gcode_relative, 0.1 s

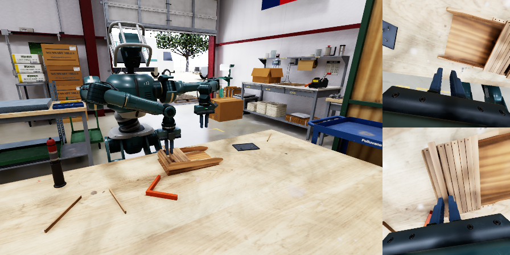R 400 77 93, 0 0 -100, 7 100 0, 11. L 320 328 172, 0 0 -100, -8 -100 1, 18. Base. Camera 1266 -270 512, -84 46 -30, 48 88 1

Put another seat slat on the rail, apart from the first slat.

T1 G91 G1 X-0.5 Y0.5 Z-1.6 A0.0 B0.0 C0.0 S8.7
